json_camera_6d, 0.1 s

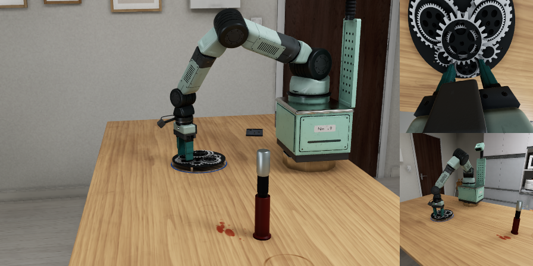R -55 82 1803, 3 96 27, 46 23 -86, 57. Camera 594, -2 -97 -26
{"arm": {"position": [-0.055, 0.082, 1.803], "rotation": [0.887, -0.150, 0.436, 0.460, 0.226, -0.858], "gripper": 0.057}}

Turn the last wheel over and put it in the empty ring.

{"arm": {"position": [-0.055, 0.085, 1.803], "rotation": [0.887, -0.151, 0.436, 0.460, 0.226, -0.859], "gripper": 0.047}}
